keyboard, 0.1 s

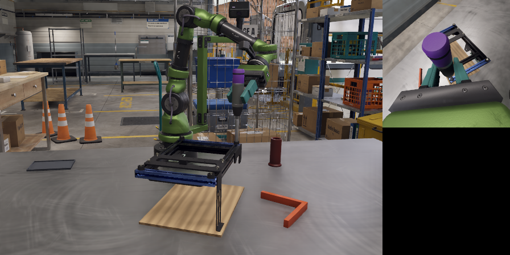R 134 150 1046, -50 57 -65, -79 2 62, 36. Camera 431, 0 22 97, 100 0 0

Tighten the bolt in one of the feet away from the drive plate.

> x35
